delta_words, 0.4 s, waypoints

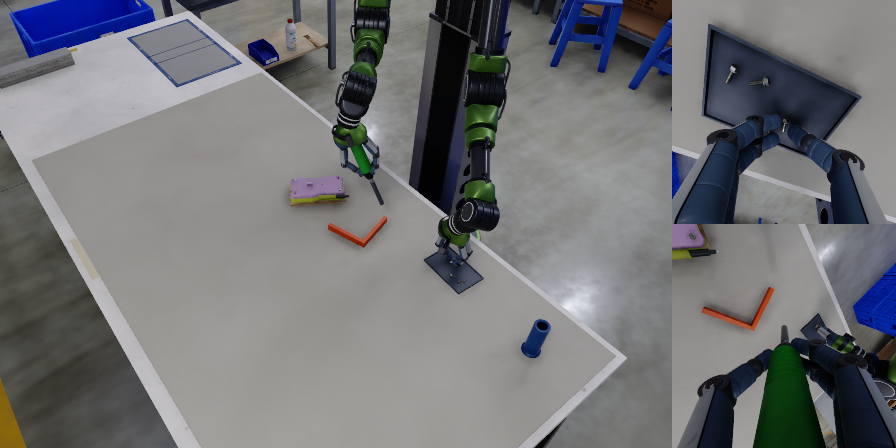R 80 988 1142, 40 90 -16, 92 -40 4, 16, tips 0 -17 145, 12 16 146, -12 16 146. L 334 1213 1017, 14 99 4, -79 9 61, 7, tips 0 13 146, 12 -12 147, -12 -12 146. Base. Camera 1995, 0 73 69, 100 0 0

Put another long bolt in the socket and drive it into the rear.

R right 0 tipaway 0 close 16t500510497i500496498m500490496 L right 2 down 1 away 1 tipaway 0 open 1t500500500i500501500m500501500 B500499500
